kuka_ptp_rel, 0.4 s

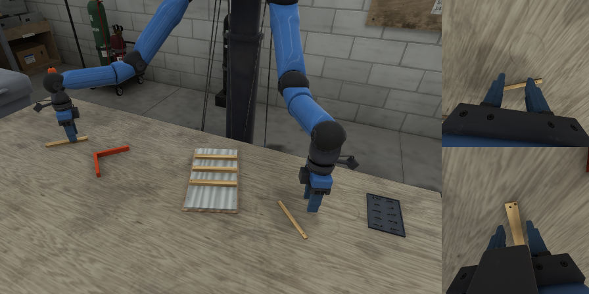R joints 24 40 56 0 -96 -158, 615 -447 36, -1 0 -100, 71 71 -1, 42. L joints 28 45 53 0 -98 -96, 614 498 73, 0 0 -100, 93 37 0, 40. Torso joints 611. Base. Camera 1240 503 665, -74 -34 -58, -42 91 1

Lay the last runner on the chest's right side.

R: PTP_REL {A1 -0.37, A2 -1.37, A3 -0.79, A4 -0.01, A5 2.17, A6 0.38}
